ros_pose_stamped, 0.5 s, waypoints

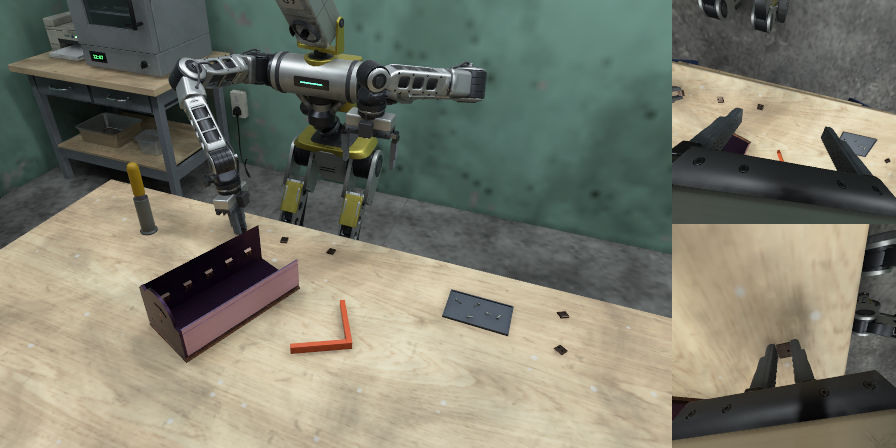R 494 -55 14, -1 14 -99, -100 -6 0, 20. L 400 288 254, 0 0 -100, 0 100 0, 110. Base. Camera 1440 625 824, -76 -31 -58, -38 92 1
right_pose: {position: {x: 0.4941, y: -0.0548, z: 0.0135}, orientation: {x: -0.726, y: 0.684, z: 0.051, w: 0.048}}
right_gripper: {position: 0.0200}
left_pose: {position: {x: 0.3999, y: 0.2883, z: 0.2540}, orientation: {x: 0.000, y: 1.000, z: -0.001, w: 0.001}}
left_gripper: {position: 0.1100}
base: {forward: 0.0000, left: 0.0000, turn_left: 0.000}

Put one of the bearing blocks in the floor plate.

right_pose: {position: {x: 0.4940, y: -0.0549, z: 0.0143}, orientation: {x: -0.724, y: 0.687, z: 0.050, w: 0.049}}
right_gripper: {position: 0.0000}
left_pose: {position: {x: 0.4002, y: 0.2874, z: 0.2540}, orientation: {x: 0.000, y: 1.000, z: -0.001, w: 0.001}}
